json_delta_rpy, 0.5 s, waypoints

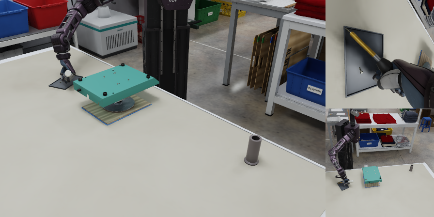R 222 -599 21, 34 -55 -76, 9 83 -56, 0, tips 29 54 86, 16 31 58, 4 30 58, -8 26 54, -18 25 52. Base. Camera 1664 -490 705, -83 22 -51, 25 97 1

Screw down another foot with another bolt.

{"arm": {"position": {"x": -0.7, "y": 5.7, "z": -3.3}, "rotation": {"roll": 6.9, "pitch": -0.6, "yaw": 3.5}, "thumb": {"thumb_x": -0.5, "thumb_y": 2.7, "thumb_z": -1.0}, "index": {"index_x": 1.1, "index_y": 8.0, "index_z": -9.0}, "middle": {"middle_x": -0.2, "middle_y": 10.0, "middle_z": -9.1}, "ring": {"ring_x": -1.3, "ring_y": 10.9, "ring_z": -10.1}, "little": {"little_x": 0.5, "little_y": 7.9, "little_z": -13.9}}, "base": {"forward": -0.1, "left": 0.0, "turn_left": 0.0}}
